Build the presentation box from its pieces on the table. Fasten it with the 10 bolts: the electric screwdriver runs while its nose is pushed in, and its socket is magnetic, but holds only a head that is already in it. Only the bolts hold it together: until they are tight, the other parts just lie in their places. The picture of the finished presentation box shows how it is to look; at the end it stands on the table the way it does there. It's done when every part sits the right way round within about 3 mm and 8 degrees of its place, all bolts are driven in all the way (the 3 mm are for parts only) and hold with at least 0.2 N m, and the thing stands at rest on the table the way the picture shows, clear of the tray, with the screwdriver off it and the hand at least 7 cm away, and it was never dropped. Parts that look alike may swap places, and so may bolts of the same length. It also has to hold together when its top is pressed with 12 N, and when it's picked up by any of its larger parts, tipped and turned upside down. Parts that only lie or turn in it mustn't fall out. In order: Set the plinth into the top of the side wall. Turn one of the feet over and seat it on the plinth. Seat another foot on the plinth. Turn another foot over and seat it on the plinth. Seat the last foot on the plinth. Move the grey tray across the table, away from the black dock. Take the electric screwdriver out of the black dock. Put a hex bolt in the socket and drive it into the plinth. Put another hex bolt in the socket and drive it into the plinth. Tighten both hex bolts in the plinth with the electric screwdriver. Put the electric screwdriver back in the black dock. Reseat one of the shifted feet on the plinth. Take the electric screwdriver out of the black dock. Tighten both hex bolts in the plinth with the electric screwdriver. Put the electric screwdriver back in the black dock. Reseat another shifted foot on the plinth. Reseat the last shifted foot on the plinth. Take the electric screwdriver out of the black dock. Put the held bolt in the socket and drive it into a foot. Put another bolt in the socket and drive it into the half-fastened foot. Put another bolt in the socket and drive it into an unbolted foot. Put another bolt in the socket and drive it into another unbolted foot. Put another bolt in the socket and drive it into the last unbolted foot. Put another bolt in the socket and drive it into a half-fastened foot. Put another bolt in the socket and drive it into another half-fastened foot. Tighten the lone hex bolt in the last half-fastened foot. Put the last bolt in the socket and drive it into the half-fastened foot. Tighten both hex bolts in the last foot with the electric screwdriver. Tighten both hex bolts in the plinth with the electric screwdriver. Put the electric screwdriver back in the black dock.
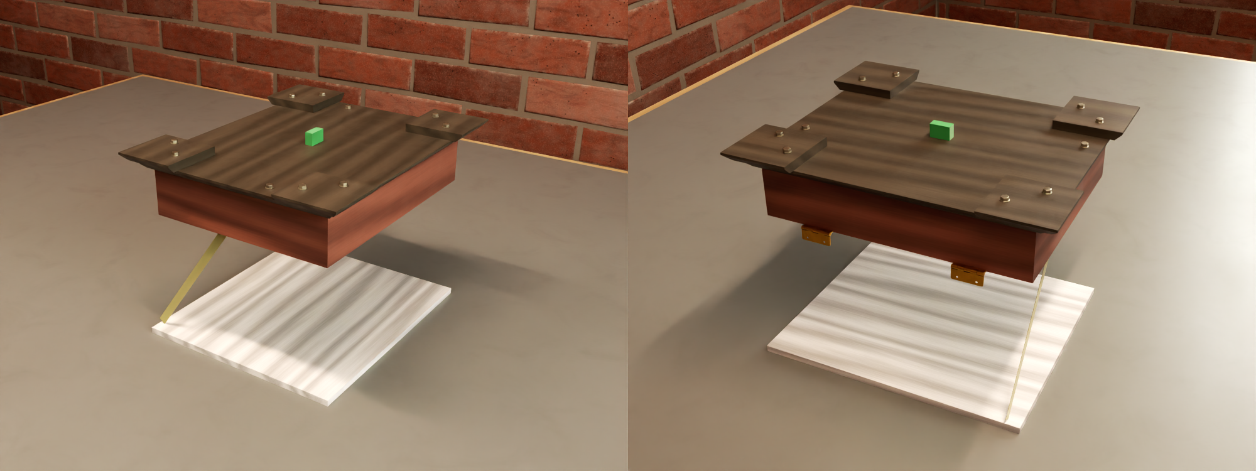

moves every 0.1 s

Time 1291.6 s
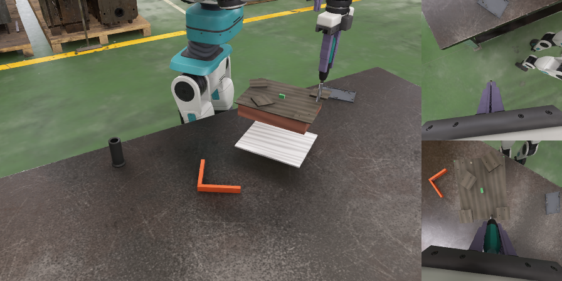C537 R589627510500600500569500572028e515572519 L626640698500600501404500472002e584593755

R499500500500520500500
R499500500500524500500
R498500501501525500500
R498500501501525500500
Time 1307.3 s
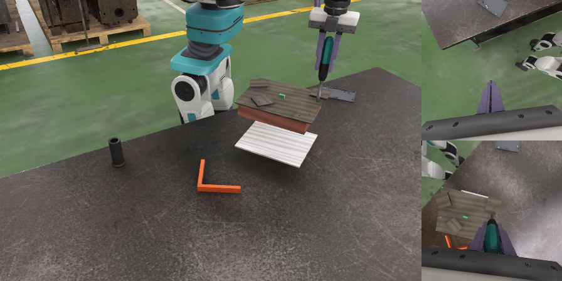C537 R587628509500600500592500460028e514572519 L626640698500600501404500472002e584593756

R499499500501513499500
R499499501501534499500
R499499501500548500500e498496500
R499499501500551500500
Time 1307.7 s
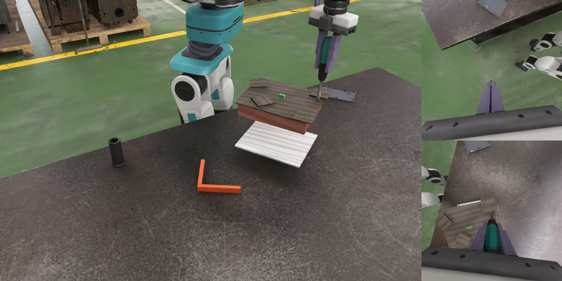C537 R587628510500600500558500419028e513571519 L626640698500600501404500472002e584593756

R499499501500540499500
R500499500500519499500
hold
hold
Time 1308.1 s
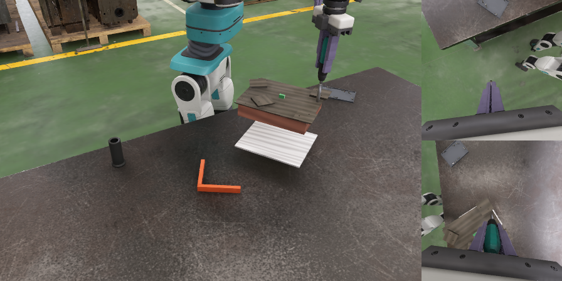C537 R586628510500600501535501406028e512571519 L626640698500600501404500472002e584593756

hold
hold
hold
hold
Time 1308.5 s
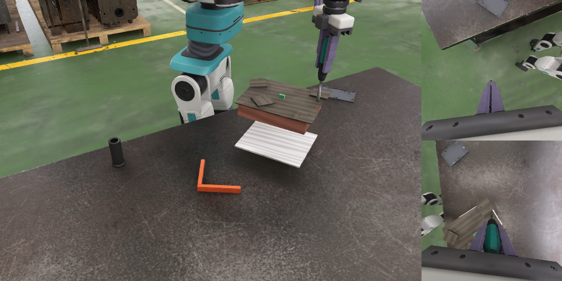C537 R586628510500600501535501406028e513571519 L626640698500600501404500472002e584593756

hold
hold
hold
hold
